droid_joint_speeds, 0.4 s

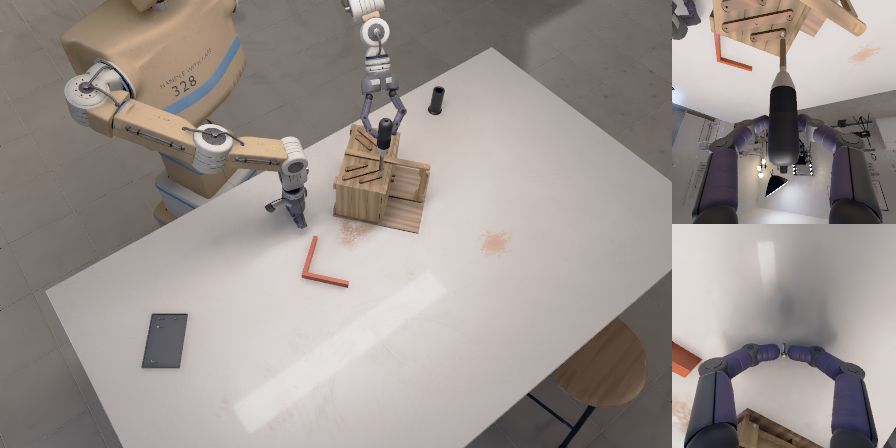R joints 74 -11 -105 38 -71 2 -11, 417 -59 759, -6 3 -100, -88 47 7, 7, tips 0 -12 130, 0 11 130. L joints 107 20 -94 65 -57 11 7, 606 100 1101, 44 -47 -76, 72 70 -1, 28, tips 0 22 145, 0 -23 146. Torso joints 509. Base. Camera 996 -780 2135, -28 47 -84, 85 52 0

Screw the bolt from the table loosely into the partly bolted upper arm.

[-0.03, -0.02, -0.03, -0.06, 0.03, 0.02, -0.03, 1.00, 0.000, 0.013, -0.002, 0.000, -0.013, 0.000, 0.00, 0.00, 0.00, 0.00, 0.00, 0.00, 0.00, 0.90, 0.000, 0.000, 0.000, 0.000, 0.000, 0.000, 0.000, 0.000, 0.000, 0.000]
